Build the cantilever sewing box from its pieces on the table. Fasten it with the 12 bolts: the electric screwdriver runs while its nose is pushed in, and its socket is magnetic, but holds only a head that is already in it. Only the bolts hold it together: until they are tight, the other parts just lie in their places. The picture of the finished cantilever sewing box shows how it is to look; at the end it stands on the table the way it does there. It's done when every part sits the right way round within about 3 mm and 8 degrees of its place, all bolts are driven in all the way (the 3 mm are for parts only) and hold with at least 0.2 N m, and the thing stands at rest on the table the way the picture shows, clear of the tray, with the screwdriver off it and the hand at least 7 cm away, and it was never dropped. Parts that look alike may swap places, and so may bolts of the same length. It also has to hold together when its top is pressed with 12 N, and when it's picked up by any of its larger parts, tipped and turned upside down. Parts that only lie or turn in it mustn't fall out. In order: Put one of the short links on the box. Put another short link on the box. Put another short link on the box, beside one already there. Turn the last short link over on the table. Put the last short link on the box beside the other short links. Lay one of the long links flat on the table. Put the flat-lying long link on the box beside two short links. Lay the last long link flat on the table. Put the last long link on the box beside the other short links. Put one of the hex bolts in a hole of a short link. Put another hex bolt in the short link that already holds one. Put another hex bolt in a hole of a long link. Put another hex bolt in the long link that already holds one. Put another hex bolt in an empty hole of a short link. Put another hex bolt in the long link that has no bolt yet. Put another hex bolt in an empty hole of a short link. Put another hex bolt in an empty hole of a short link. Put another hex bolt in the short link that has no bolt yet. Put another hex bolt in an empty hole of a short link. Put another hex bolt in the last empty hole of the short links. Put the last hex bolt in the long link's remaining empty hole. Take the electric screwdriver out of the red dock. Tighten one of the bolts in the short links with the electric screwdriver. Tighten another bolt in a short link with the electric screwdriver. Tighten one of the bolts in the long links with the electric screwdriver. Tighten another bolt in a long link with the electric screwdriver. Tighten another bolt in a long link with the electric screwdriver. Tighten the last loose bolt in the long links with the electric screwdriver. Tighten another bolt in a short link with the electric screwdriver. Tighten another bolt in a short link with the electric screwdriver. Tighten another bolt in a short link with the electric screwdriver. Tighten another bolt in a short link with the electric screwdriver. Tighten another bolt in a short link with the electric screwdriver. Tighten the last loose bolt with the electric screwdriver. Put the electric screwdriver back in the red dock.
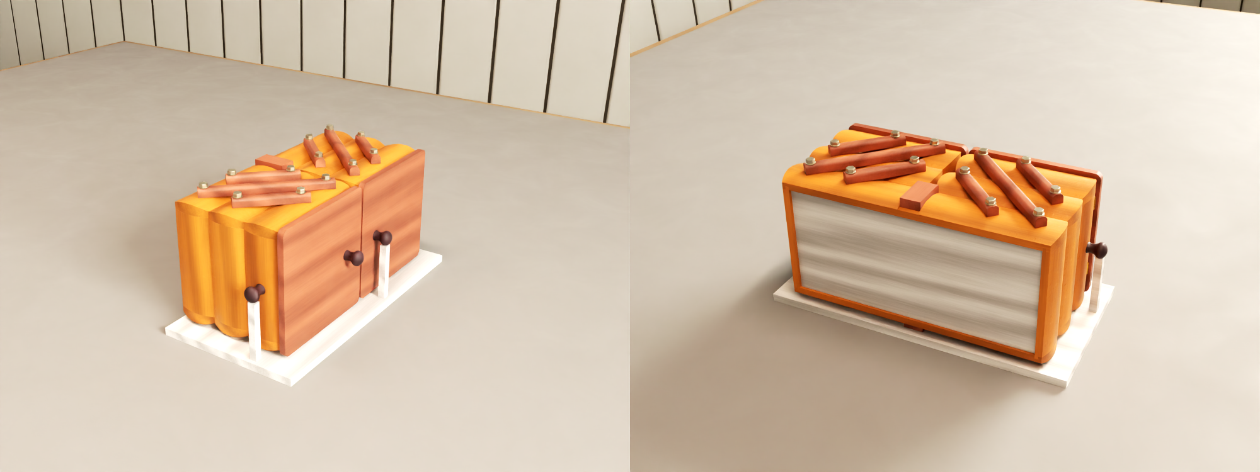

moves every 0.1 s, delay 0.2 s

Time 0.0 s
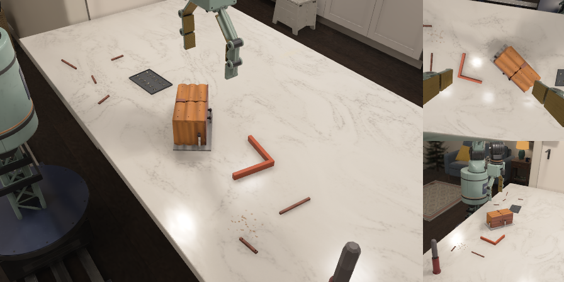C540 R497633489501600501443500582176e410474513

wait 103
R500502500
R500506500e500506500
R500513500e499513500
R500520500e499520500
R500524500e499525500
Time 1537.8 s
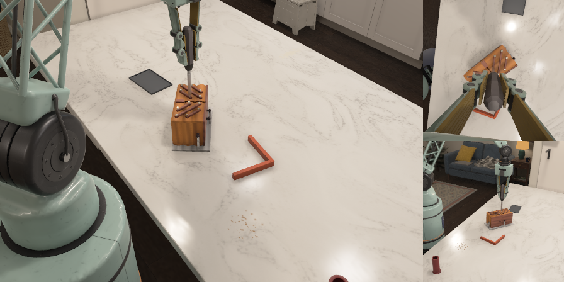C540 R481641514503600499574498567028e452465448

R500504500
hold
R500504500
R500504500
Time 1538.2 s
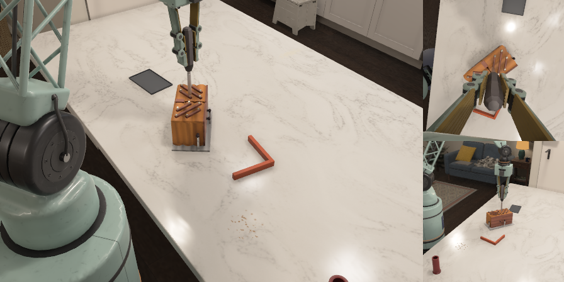C540 R481642514503600500574498567028e452465448

hold
R500504500
hold
hold
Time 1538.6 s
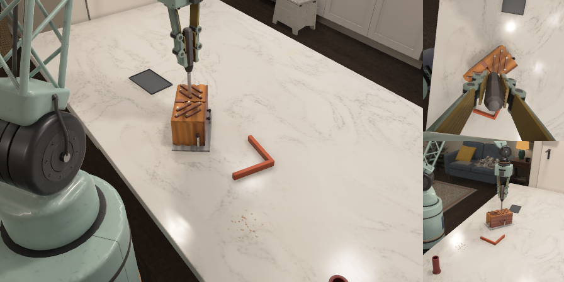C540 R481642514503600499574498567028e452465448

R500504499
hold
hold
hold
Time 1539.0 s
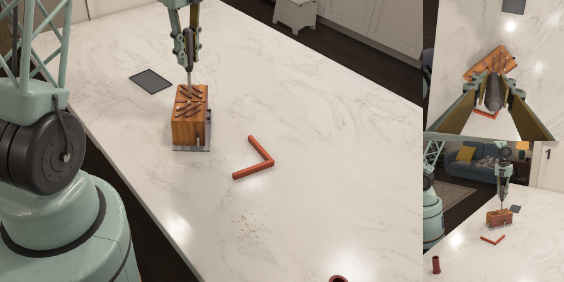C540 R481642514504600499574498567028e452466448

hold
hold
hold
hold
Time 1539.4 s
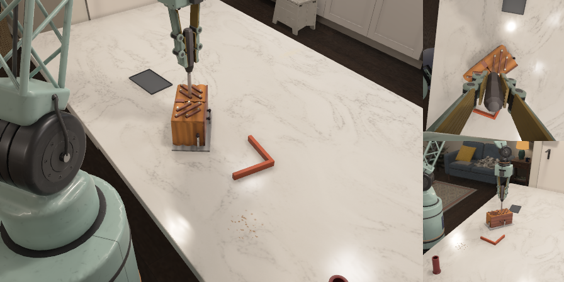C540 R482642514503600499574498567028e452466448

hold
hold
hold
hold
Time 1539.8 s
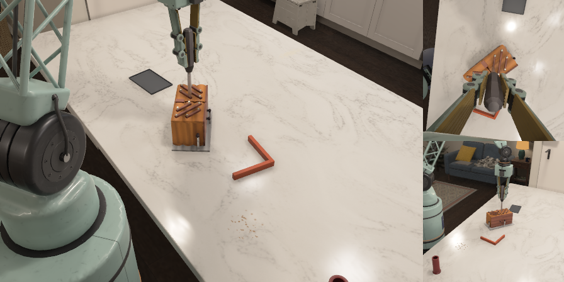C540 R482642514503600499574498567028e452466448

hold
hold
hold
hold
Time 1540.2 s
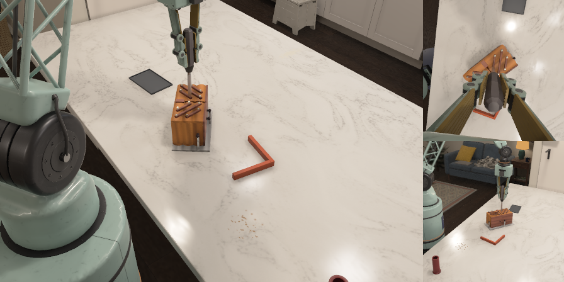C540 R482643514504600499574498567028e452466448

hold
hold
hold
hold
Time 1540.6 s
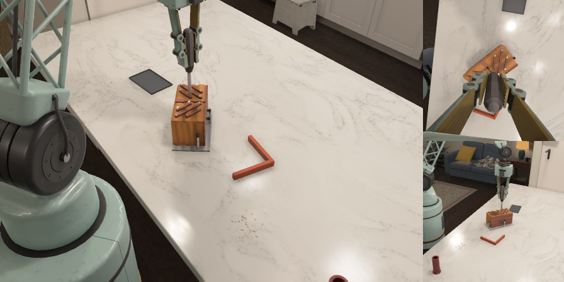C540 R482643514503600499574498567028e452466448

hold
hold
hold
hold
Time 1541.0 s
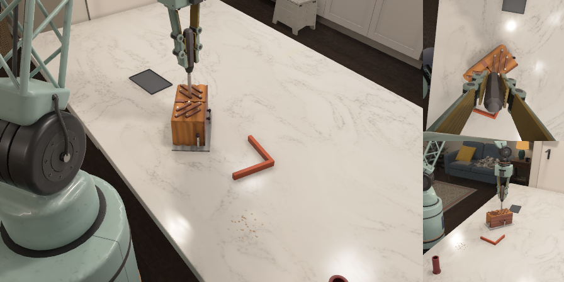C540 R482643514504600499574498567028e452466449

hold
hold
hold
hold
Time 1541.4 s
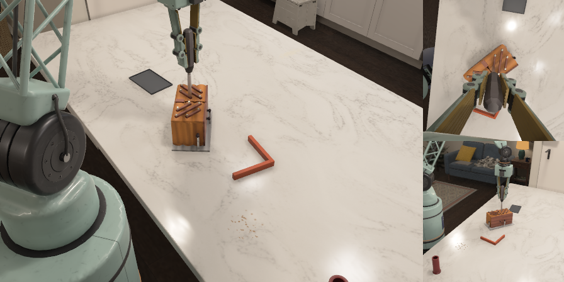C540 R482643514503600499574498567028e452466449

hold
hold
hold
hold
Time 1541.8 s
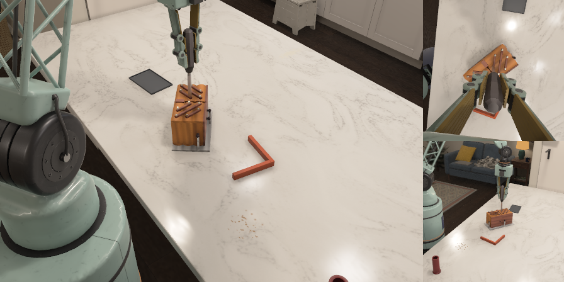C540 R482643514504600498574498567028e452466449

hold
hold
hold
hold
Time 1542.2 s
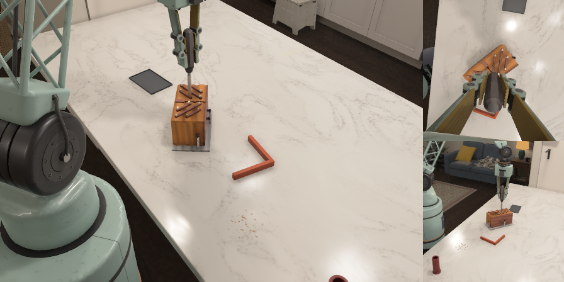C540 R482643514504600498574498567028e452466449

hold
hold
hold
hold
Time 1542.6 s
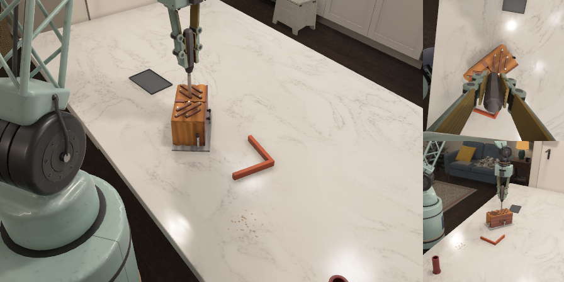C540 R482643514504600498574498567028e452466449

hold
hold
hold
hold
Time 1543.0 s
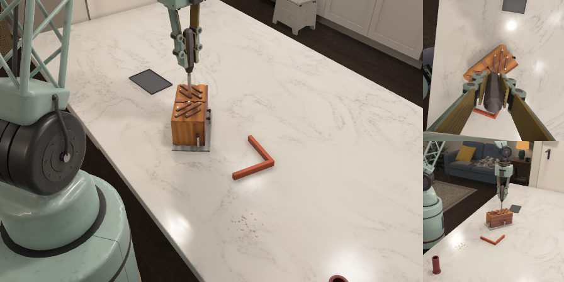C540 R482643514504600498574498567028e452466449

hold
hold
hold
hold
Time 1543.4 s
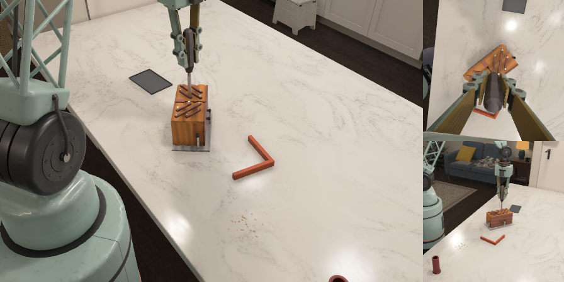C540 R482643514504600498574498567028e452466449

hold
hold
hold
hold
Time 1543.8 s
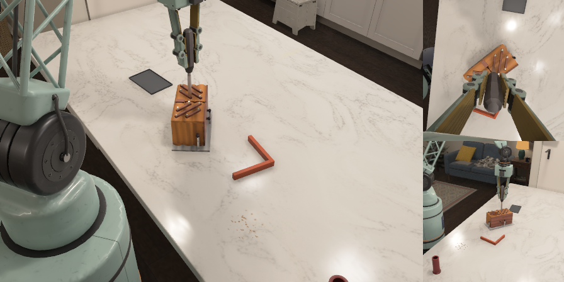C540 R482643514504600498574498567028e452466449

hold
hold
hold
hold
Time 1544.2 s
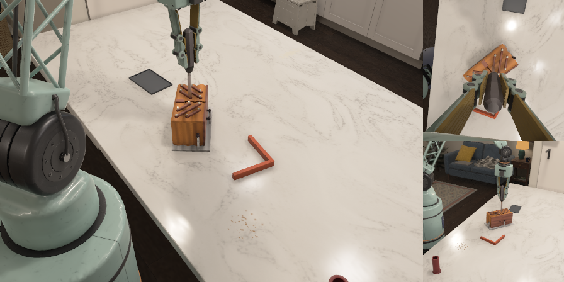C540 R482643514504600498574498567028e452466449

hold
hold
hold
hold
